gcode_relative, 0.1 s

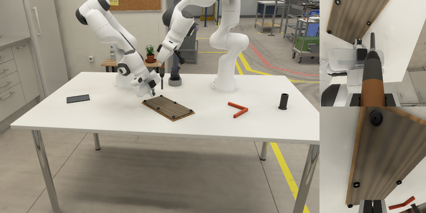R 417 -98 849, 0 44 -90, -86 46 23, 2. L 486 -28 1063, -8 -47 -88, 98 -17 0, 30. Camera 1843 160 1439, -90 -14 -42, -14 99 -3

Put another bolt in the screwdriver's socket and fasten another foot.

T1 G91 G1 X5.0 Y1.1 Z2.6 A2.3 B-1.1 C2.5 S0.0
T2 G91 G1 X0.0 Y0.0 Z0.0 A0.0 B0.0 C0.0 S0.0
